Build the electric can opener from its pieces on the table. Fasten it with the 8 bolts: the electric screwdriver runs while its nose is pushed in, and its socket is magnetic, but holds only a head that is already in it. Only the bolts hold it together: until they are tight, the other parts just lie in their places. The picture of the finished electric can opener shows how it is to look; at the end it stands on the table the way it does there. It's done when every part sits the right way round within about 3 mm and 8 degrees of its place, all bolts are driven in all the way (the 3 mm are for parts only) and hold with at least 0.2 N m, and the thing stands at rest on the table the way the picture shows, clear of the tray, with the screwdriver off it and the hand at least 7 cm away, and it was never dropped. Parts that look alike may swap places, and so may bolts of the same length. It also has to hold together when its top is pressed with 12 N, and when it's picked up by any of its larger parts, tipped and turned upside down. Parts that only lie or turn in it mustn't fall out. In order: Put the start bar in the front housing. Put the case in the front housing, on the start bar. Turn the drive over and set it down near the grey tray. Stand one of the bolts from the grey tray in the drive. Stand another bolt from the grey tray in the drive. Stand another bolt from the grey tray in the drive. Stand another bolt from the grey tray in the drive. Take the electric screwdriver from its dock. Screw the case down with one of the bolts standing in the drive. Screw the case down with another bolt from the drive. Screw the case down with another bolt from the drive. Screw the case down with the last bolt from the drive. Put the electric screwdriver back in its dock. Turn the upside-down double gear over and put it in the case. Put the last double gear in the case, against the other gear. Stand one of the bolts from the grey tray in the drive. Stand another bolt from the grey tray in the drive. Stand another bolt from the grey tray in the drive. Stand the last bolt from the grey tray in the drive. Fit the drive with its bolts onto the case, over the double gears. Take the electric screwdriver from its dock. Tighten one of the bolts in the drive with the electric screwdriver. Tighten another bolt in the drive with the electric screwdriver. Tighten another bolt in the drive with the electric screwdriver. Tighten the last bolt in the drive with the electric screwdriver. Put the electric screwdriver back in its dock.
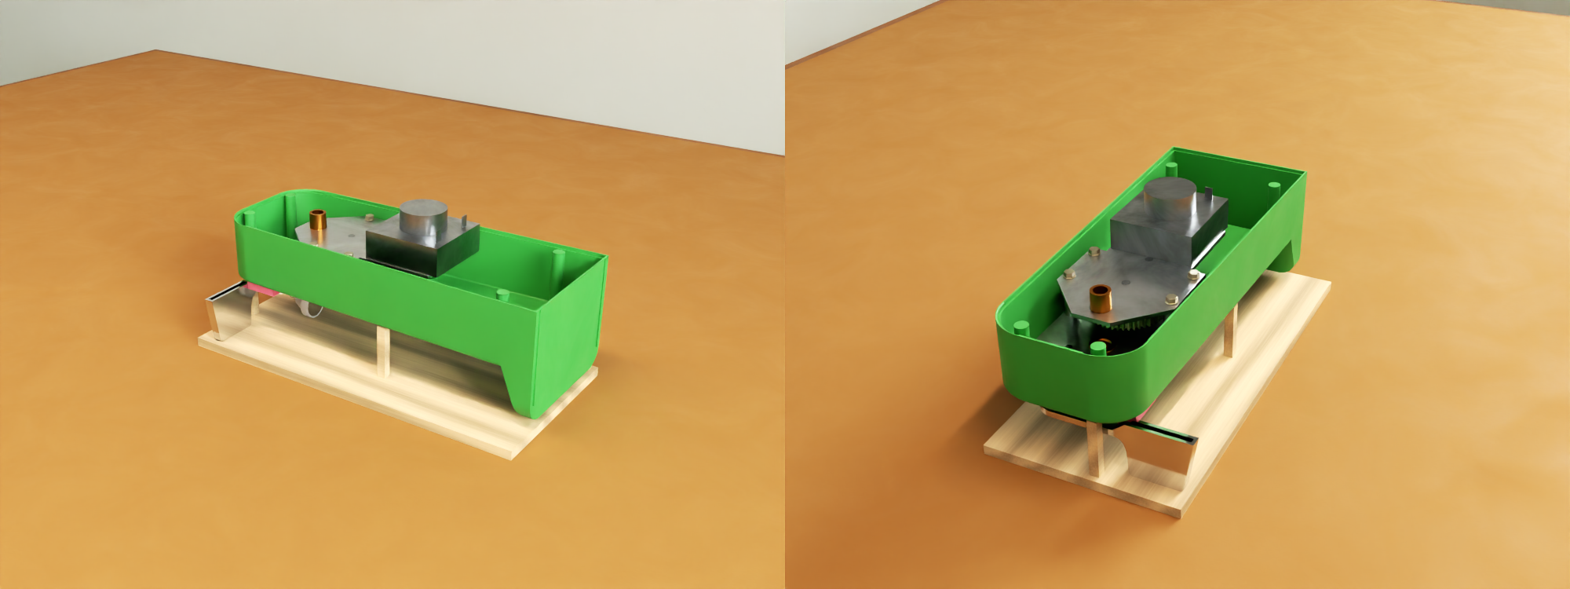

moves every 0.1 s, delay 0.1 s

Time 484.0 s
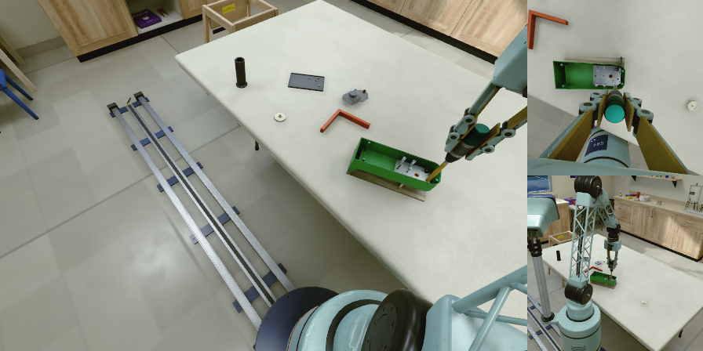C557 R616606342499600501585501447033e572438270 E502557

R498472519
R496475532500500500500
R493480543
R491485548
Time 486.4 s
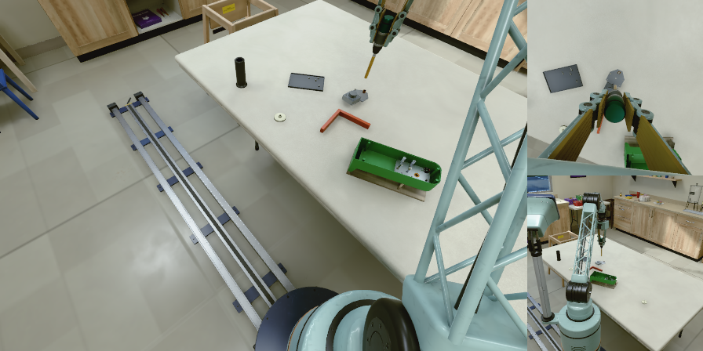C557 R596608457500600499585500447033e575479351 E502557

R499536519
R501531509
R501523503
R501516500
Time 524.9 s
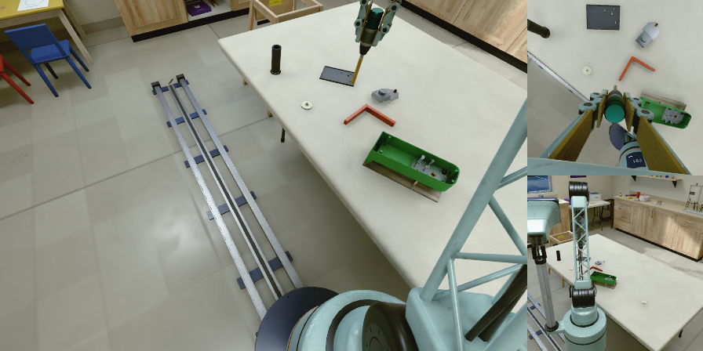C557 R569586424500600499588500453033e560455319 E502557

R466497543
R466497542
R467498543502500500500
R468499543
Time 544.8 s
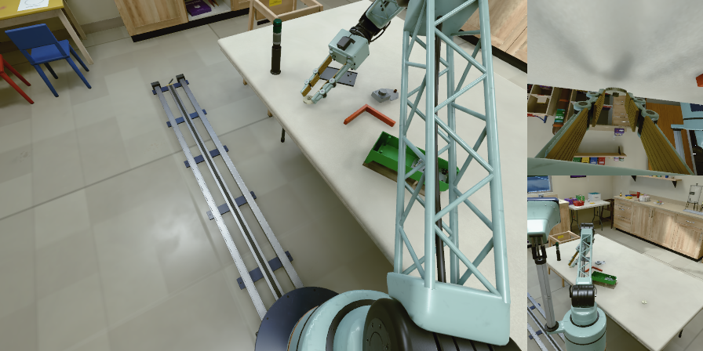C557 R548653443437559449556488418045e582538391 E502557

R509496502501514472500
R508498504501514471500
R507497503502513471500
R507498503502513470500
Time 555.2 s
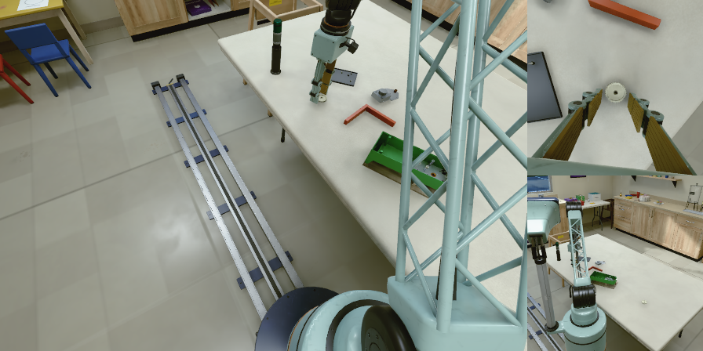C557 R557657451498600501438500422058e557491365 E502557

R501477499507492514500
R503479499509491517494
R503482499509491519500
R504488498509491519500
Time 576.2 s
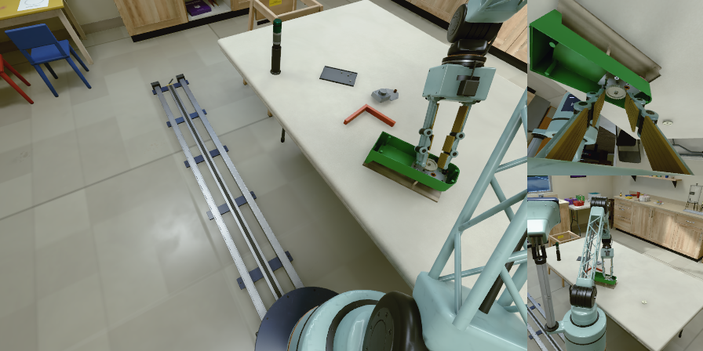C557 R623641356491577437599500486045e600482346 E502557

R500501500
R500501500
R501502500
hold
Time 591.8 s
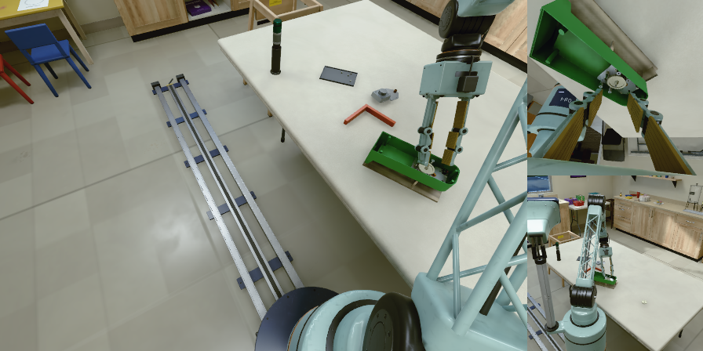C557 R623637355500578437600500500056e595477343 E502557

R509488486
R517491477
R524494468
R529498462499500500500
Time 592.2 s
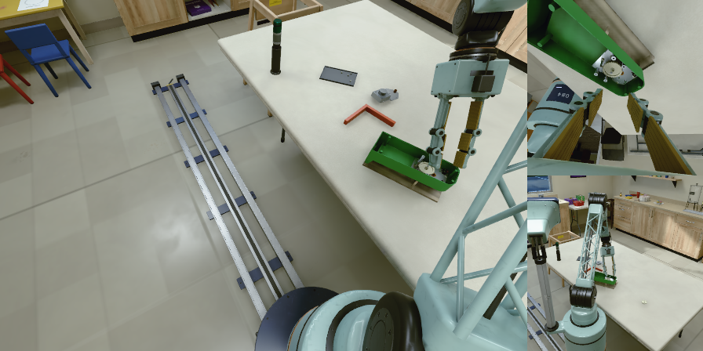C557 R629633347500578437600500500056e598473336 E502557

R531500459
R531502459
R531503459499499499500
R532505460
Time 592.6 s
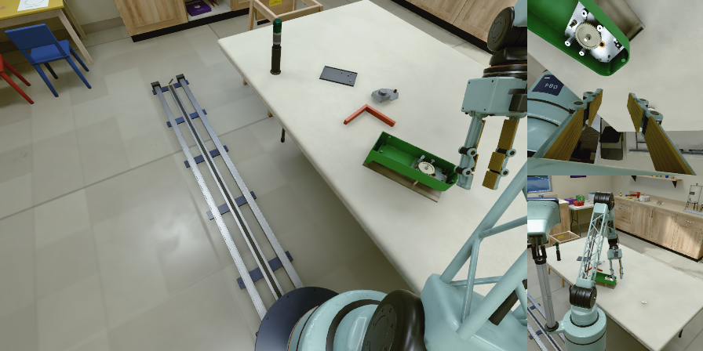C557 R642634330499578437600501500056e607470328 E502557

R532505460
R531506461
R530507461
R530508461499498498500
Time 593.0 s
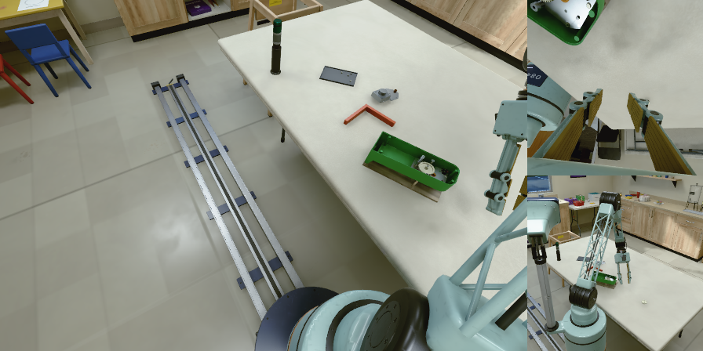C557 R655637313499578437600501500056e617469320 E502557

R530510460
R531511460
R532513460
R530513460499498499500
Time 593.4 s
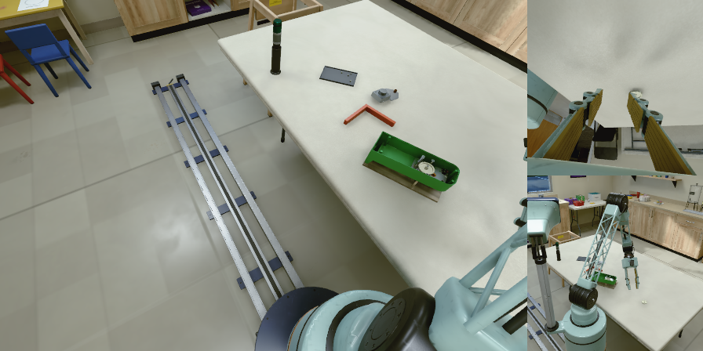C557 R667641297499578437600501500056e627471313 E502557

R529514460
R527515463
R524516468
R520517476
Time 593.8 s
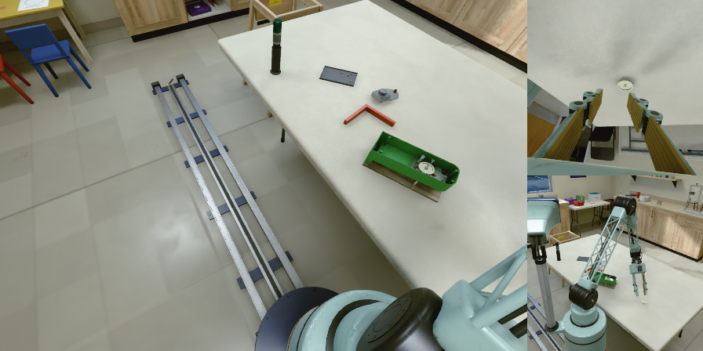C557 R678647281499577437600502501056e639474306 E502557

R514517484
R508517491
R502514496
R500510499
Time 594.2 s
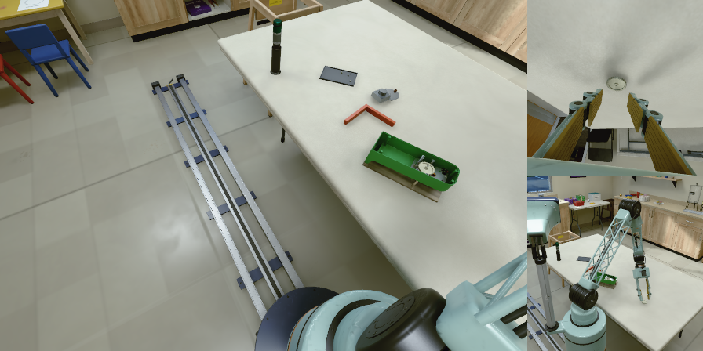C557 R682654276500577436600501501056e645479306 E502557

hold
hold
hold
R500500500
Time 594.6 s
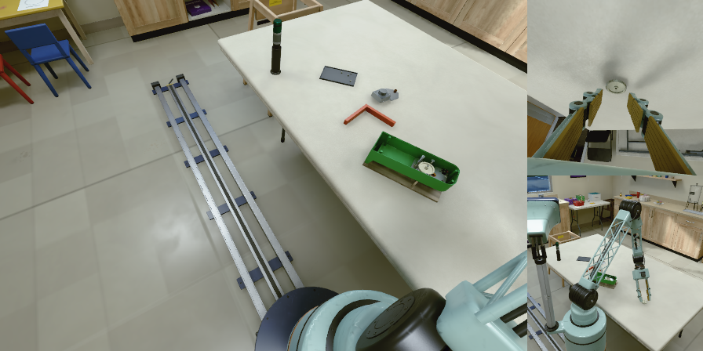C557 R682655276501577436600500502056e645479307 E502557

hold
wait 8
R500502500
R500505500
R499508500
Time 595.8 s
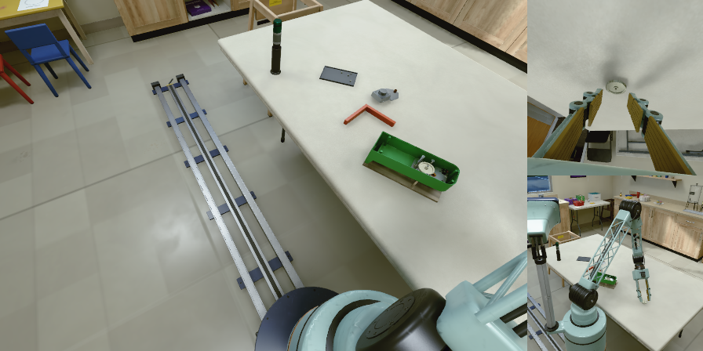C557 R682656276501577436600500502056e646480307 E502557

R499507500
R500504501
hold
R500500500
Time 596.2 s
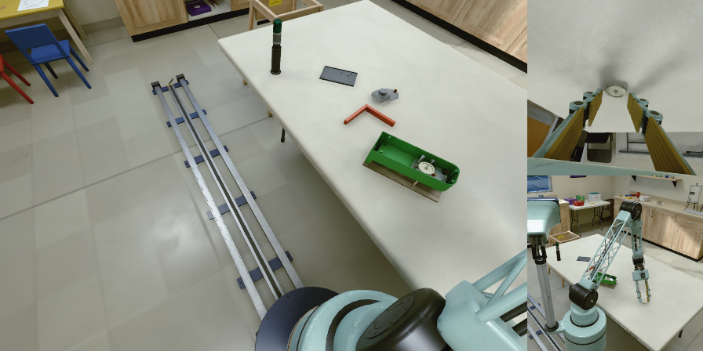C557 R682658277501577436600500502056e647481308 E502557

R500500499500500500483
hold
hold
hold
hold
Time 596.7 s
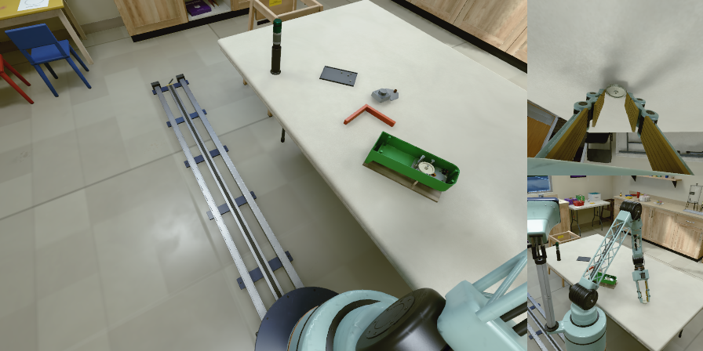C557 R682658276501577436600500502045e647481308 E502557

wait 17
R500497500
R500491501
R499481501
R498470502500502500500
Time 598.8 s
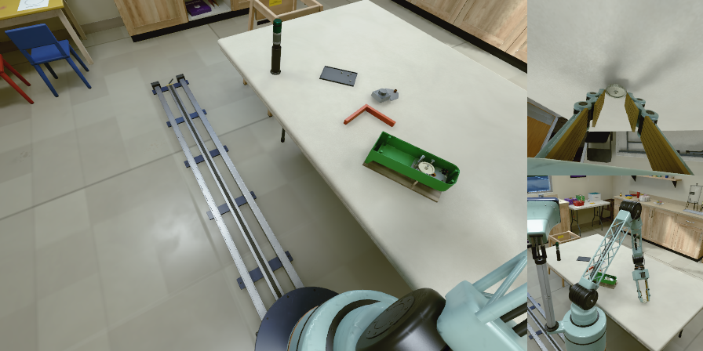C557 R682654277502577436600500502045e645479306 E502557

R495462506500505500500
R490459513499508500500
R484462521499512501500
R478468528499515501500
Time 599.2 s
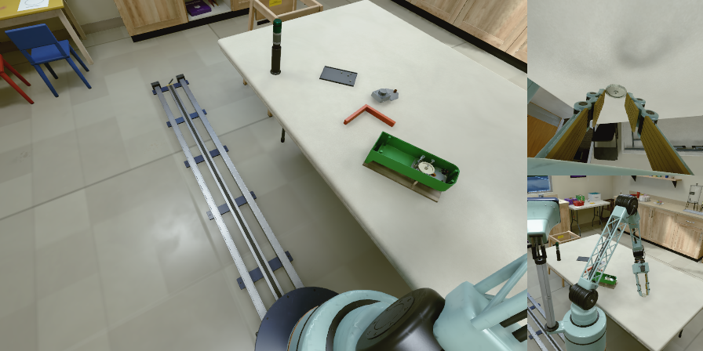C557 R678638282497578437600498493045e634469301 E502557

R473475534499517502500
R470482538499517502500
R469487539499518503500
R468490540500519503500
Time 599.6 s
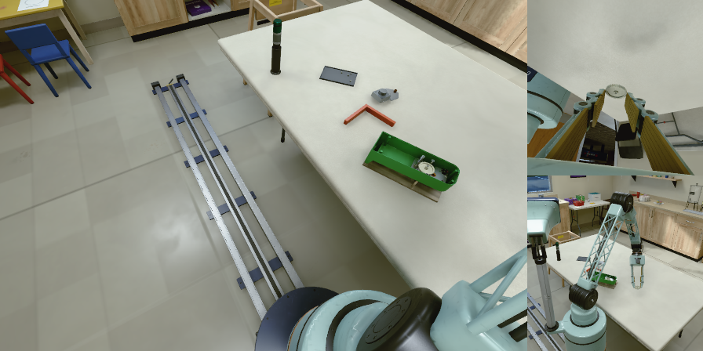C557 R667629296483577439596498471045e628467305 E502557

R469493540501520503500
R469497540501520503500
R469500540501520503500
R468502542501520502500
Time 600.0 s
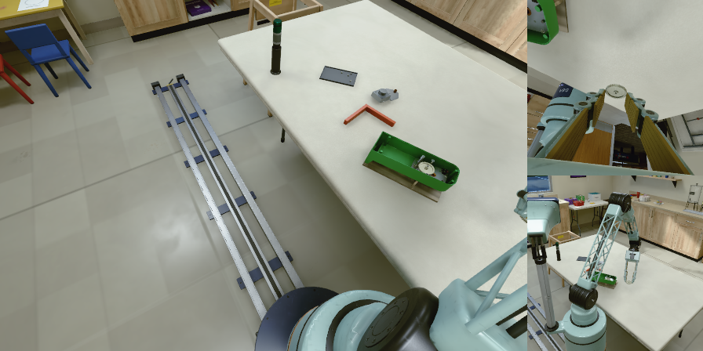C557 R654627312467577445585499448045e627469310 E502557

R467503541502519502500
R467505540502519502500
R468506540502518502500
R468507540502518502500
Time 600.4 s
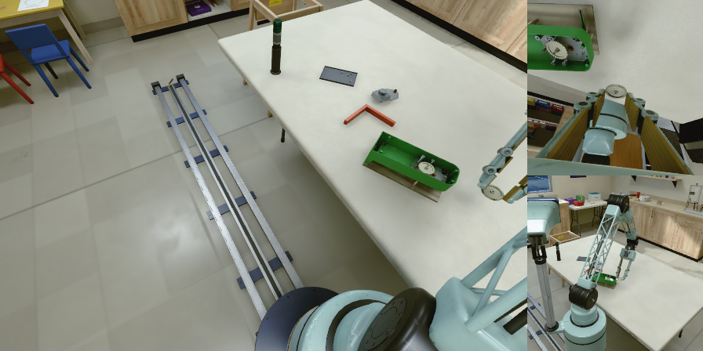C557 R642628327456577454572499431045e626471314 E502557

R468507540502517502500
R468507540502516502500
R470508539502515502500
R471509537502513501500
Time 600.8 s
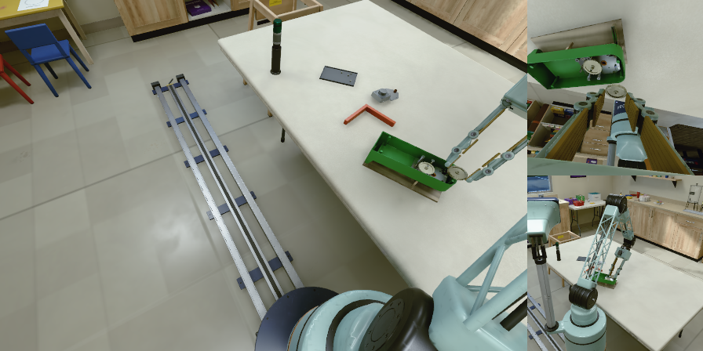C557 R628631345446577465555500416045e624473321 E502557

R475509533502511501500
R480508527502507501500
R486507521502504501500
R490506515502503501500
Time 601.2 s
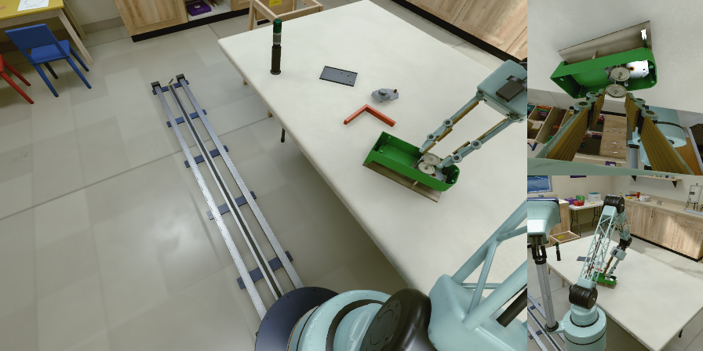C557 R619634356443577471547501412045e622475326 E502557

R493504509
hold
hold
R500500500
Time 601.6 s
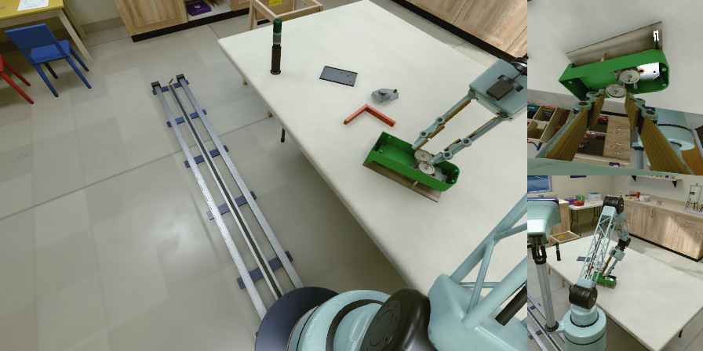C557 R617635359442577473545503411045e621476327 E502557

hold
hold
hold
hold
hold
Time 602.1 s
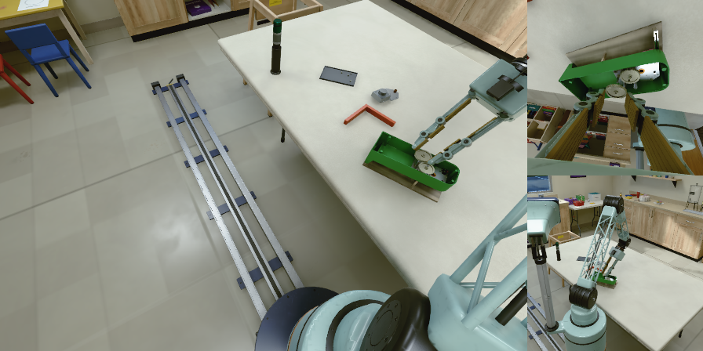C557 R617635359442577473545503411045e621476327 E502557

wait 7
R500502500
R500506500
R500508500
R500507500
R500505500
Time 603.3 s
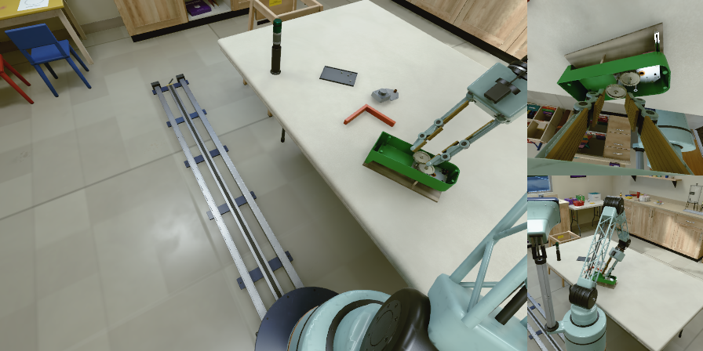C557 R617638359442577473545503411045e623478328 E502557

hold
hold
hold
hold
hold
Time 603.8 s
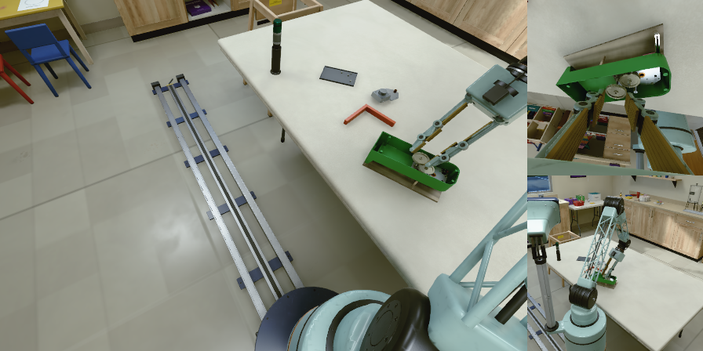C557 R617639359442577473545503411045e623478328 E502557

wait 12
R500501500
R500503500
R501504500
R501503501
hold
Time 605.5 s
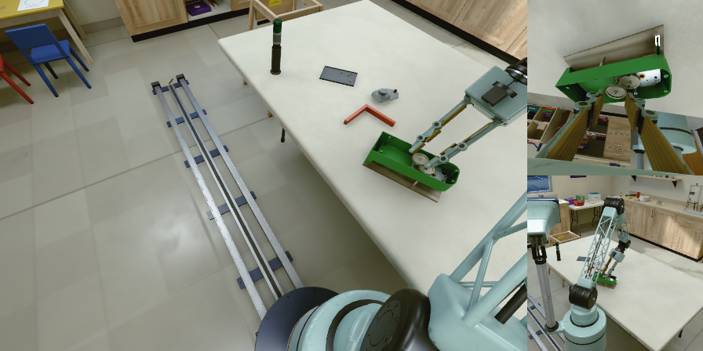C557 R617640359442577473545503411045e623479329 E502557

R500502500
hold
hold
hold
hold
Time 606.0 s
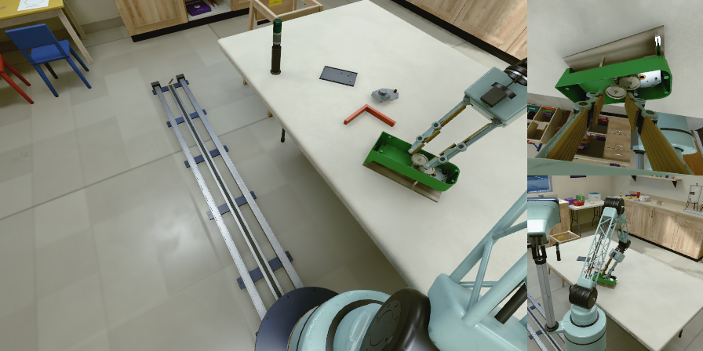C557 R617640359442577473545503411045e623479329 E502557

R500500500
hold
hold
hold
hold
R500501500
hold
R500501500
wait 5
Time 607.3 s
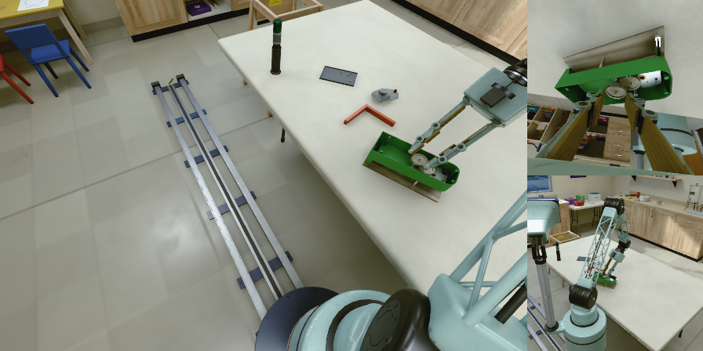C557 R617641359442577473545503411045e623479329 E502557

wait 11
R501501500501500502500
R501502500502501503500
R501503500
R500503500
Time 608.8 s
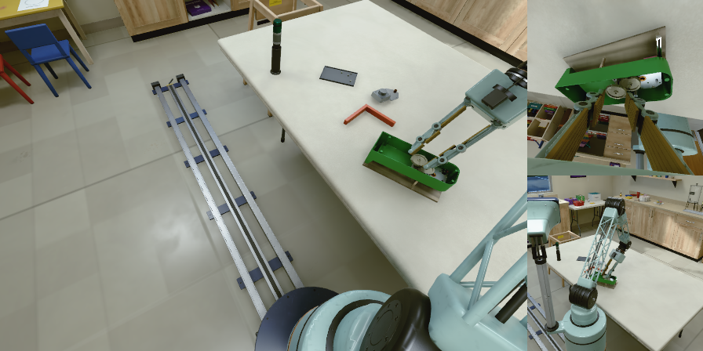C557 R617641359440576475544505410045e625480329 E502557

hold
R500502500
R500503500
R500504500
hold
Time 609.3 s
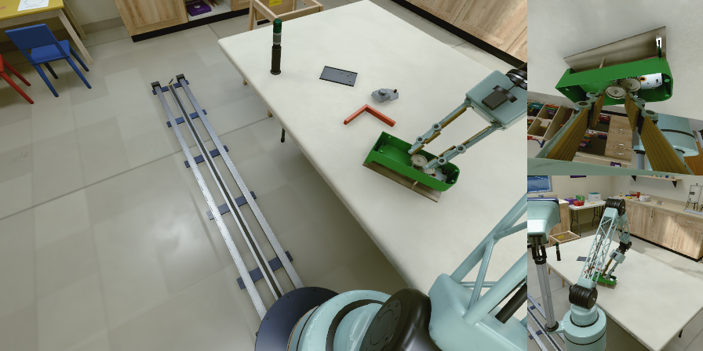C557 R618641359440576475544505410045e626480329 E502557

R500504500
hold
hold
hold
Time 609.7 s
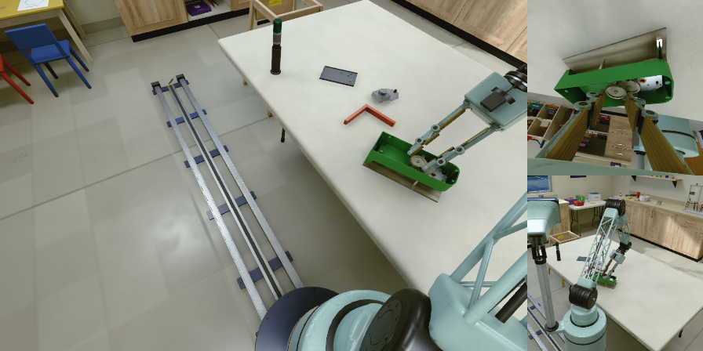C557 R617643359440576475544505410045e626481329 E502557

hold
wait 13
R500502501500499499500
R500503501499499498500
hold
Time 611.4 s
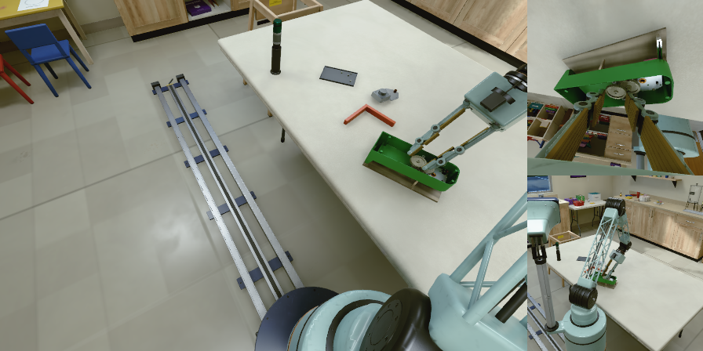C557 R617643359440576474545505411045e625481330 E502557

hold
hold
hold
hold
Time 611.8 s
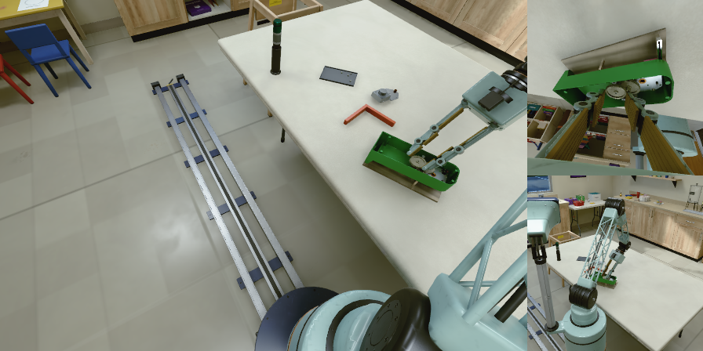C557 R617643359441576474545504411045e625481330 E502557

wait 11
R500502501500500500515
R500502501500500500506
hold
hold
R500500500
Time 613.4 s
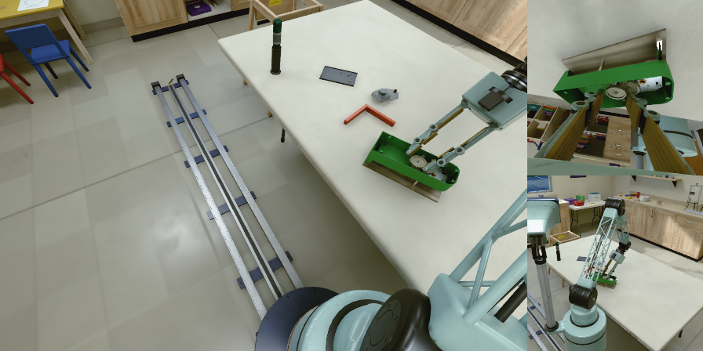C557 R617643359441576473545504411051e625481331 E502557

hold
hold
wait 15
R500499500
R500496500
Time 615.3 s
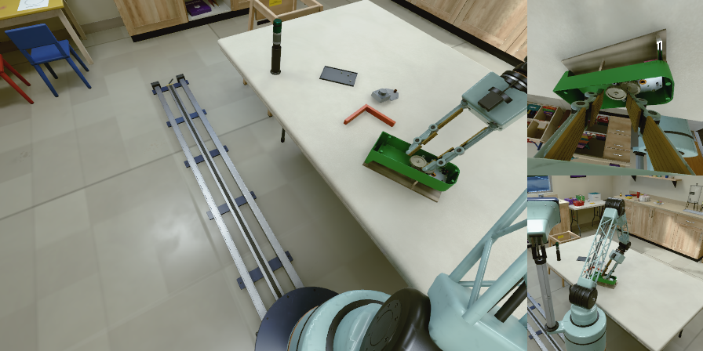C557 R617643359441576474545504411051e625481330 E502557

R500491499
R499486499
R499485498
R500491499
